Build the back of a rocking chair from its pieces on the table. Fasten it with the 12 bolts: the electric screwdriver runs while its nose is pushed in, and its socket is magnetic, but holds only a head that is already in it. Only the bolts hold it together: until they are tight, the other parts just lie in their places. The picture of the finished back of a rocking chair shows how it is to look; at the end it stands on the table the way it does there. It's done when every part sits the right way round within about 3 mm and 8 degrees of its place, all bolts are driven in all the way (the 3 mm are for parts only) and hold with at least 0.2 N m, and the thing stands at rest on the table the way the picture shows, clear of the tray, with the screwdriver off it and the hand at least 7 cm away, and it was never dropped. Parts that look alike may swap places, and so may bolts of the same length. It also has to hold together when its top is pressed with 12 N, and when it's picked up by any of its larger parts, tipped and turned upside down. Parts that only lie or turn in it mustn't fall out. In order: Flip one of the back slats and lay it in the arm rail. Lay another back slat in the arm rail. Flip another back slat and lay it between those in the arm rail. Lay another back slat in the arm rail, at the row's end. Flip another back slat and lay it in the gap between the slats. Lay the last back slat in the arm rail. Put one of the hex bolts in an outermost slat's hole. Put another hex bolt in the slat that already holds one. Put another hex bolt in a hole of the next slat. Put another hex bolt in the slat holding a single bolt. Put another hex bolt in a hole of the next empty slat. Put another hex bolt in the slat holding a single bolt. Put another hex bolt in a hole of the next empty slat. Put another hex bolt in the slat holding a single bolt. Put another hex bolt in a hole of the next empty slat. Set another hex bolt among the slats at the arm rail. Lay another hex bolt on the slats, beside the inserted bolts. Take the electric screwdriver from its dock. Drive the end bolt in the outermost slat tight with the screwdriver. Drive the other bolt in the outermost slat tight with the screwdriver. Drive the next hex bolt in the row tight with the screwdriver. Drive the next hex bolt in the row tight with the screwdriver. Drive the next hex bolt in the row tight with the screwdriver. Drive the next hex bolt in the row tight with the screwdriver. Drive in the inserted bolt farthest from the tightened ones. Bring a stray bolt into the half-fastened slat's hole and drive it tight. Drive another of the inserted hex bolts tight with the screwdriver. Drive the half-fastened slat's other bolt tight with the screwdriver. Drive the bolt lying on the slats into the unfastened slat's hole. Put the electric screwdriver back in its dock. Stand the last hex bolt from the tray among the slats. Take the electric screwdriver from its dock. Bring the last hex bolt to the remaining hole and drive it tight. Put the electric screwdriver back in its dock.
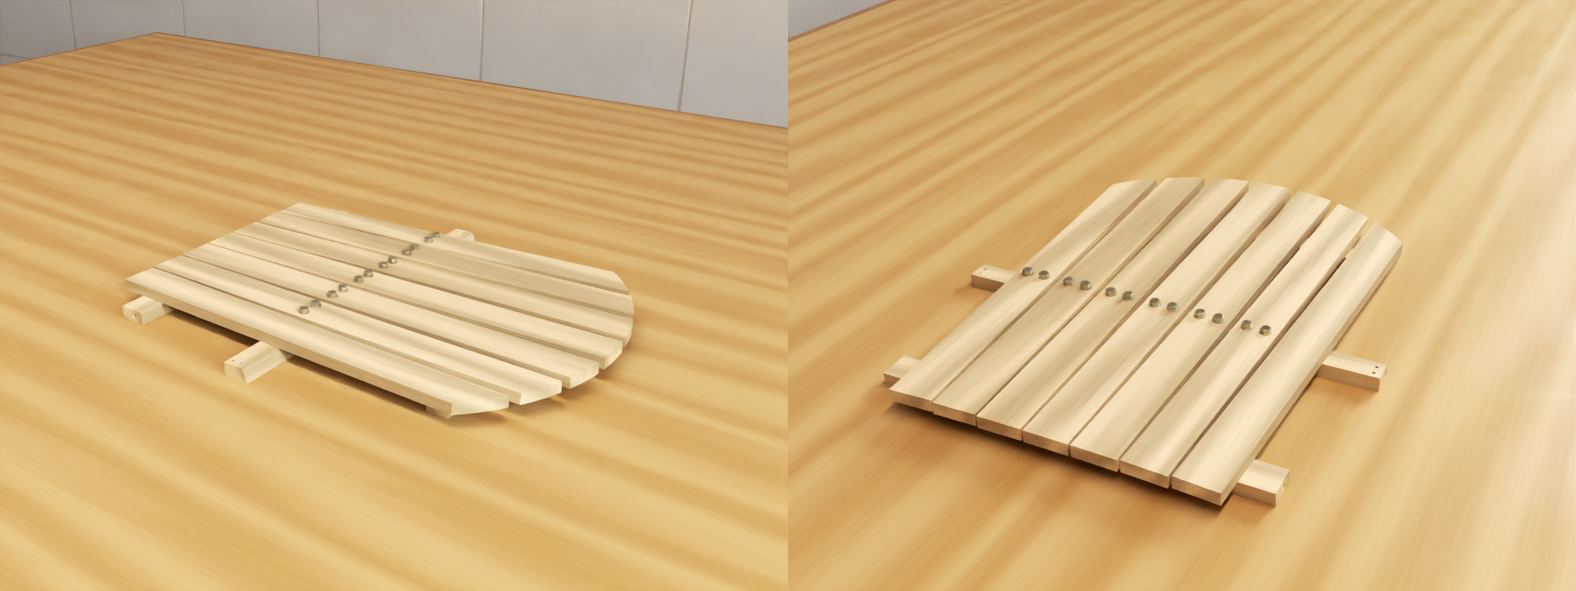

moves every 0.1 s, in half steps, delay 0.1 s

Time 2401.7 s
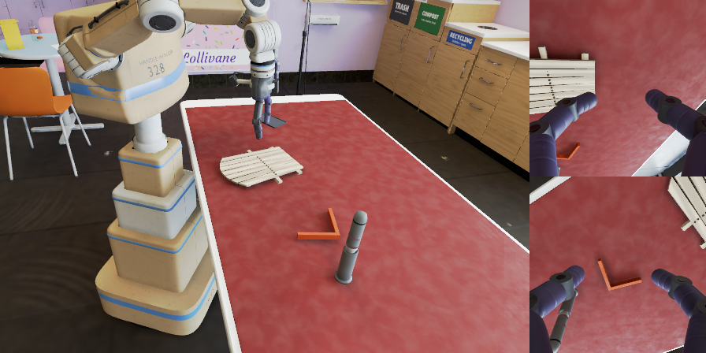C534 R505604467506600506526493596064t500460646i500541646e444531457 L513620609532594492572481567043t500533645i500474645e472540663

L492560549478418515500
L492558548480418515500t500499498i500502499e492536523
L492556549482418516500t500500498i500500498
L490554549484418514500t500500498i500500498e488546522
L489556551484416513500
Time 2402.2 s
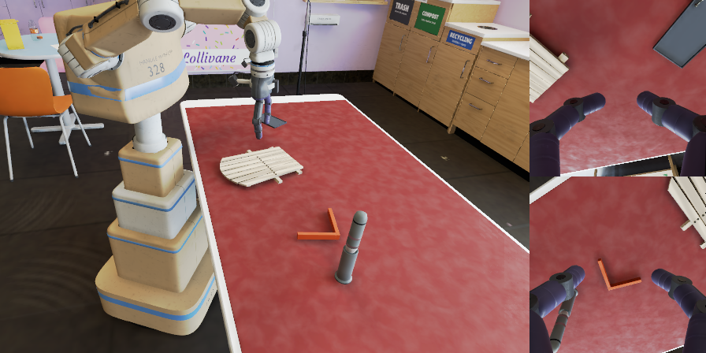C534 R505604467506600506526493596064t500460646i500541646e444531457 L511636623523597494507505600029t500526641i500481643e469552671

L492558549486416513500t500498498i500502498
L494558550486414513500i500503498
L494558548489416512500t500498498
L492556548491418512500t500493495i500512486e496536507
L490552547493418511500t500486486i500514481
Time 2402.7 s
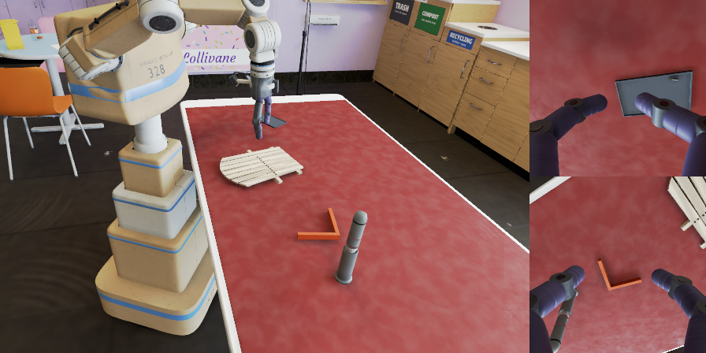C534 R505604467506600506526493596064t500460646i500541646e444532458 L509651636516599496440513579025t500524639i500482640e466563676

L490554549493416511500t500487485i500510484
L492556549496414509500t500492490i500502494
L492558548498416510500t500499498i500497502
L495560546498416510500t500503503i500492507
L495554544498422508500t500508505i500487508
